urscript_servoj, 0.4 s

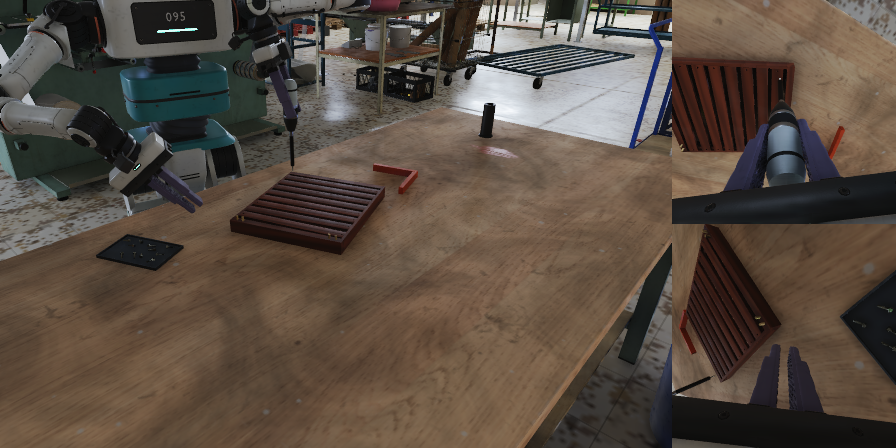R joints 55 41 -61 85 -82 69 44, 509 -102 79, 1 64 -76, -22 -75 -63, 11. L joints 105 42 -95 128 -92 101 -46, 382 204 211, 21 25 -94, -77 64 1, 37. Torso joints 340. Base. Camera 1524 -322 559, -77 44 -47, 49 87 0
servoj([0.9679, 0.7235, -1.0639, 1.4870, -1.4305, 1.1975, 0.7604]) # right
rq_move(232) # right
servoj([1.8322, 0.7376, -1.6563, 2.2407, -1.5979, 1.7635, -0.7987]) # left
rq_move(181) # left
set_torso([0.340])
set_base([0.000, 0.000, 0.0000])

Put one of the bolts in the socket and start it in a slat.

servoj([1.1161, 0.6521, -1.1768, 1.4173, -1.5809, 1.3180, 1.4427]) # right
servoj([1.8235, 0.7397, -1.6617, 2.2462, -1.6086, 1.7595, -0.7938]) # left
rq_move(254) # left
set_base([0.000, 0.000, -0.0004])
